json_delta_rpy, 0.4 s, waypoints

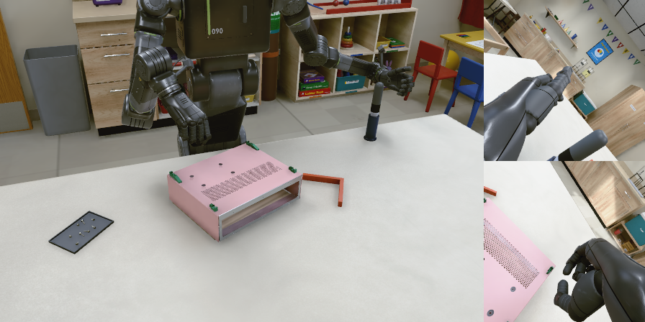R 438 -208 254, 0 0 -100, 82 57 0, 2, tips 18 34 107, 18 59 108, 6 44 75, -10 40 66, -21 39 59. L 111 621 199, 69 -73 5, -72 -69 -9, 0, tips 64 -96 80, 23 -80 105, 5 -84 111, -13 -78 106, -32 -68 91. Base. Camera 1394 -395 792, -81 27 -52, 31 95 0

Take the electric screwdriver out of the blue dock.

{"right": {"position": {"x": 0.7, "y": 0.2, "z": -0.2}, "rotation": {"roll": 0.2, "pitch": 0.1, "yaw": 0.5}, "grip": 0.01, "thumb": {"thumb_x": -0.4, "thumb_y": 0.8, "thumb_z": -0.4}, "index": {"index_x": -0.4, "index_y": 0.0, "index_z": 0.0}, "middle": {"middle_x": -0.2, "middle_y": 0.1, "middle_z": 0.2}, "ring": {"ring_x": -0.1, "ring_y": -0.8, "ring_z": -0.5}, "little": {"little_x": 0.5, "little_y": 0.3, "little_z": -1.0}}, "left": {"position": {"x": 18.7, "y": -20.3, "z": 0.7}, "thumb": {"thumb_x": 0.4, "thumb_y": 0.3, "thumb_z": 0.7}, "index": {"index_x": 0.0, "index_y": -0.1, "index_z": 0.0}, "middle": {"middle_x": 0.0, "middle_y": -0.1, "middle_z": 0.0}, "ring": {"ring_x": 0.0, "ring_y": 0.4, "ring_z": 0.1}, "little": {"little_x": 0.0, "little_y": 0.0, "little_z": -0.1}}, "base": {"forward": 0.0, "left": 0.6, "turn_left": 0.0}}
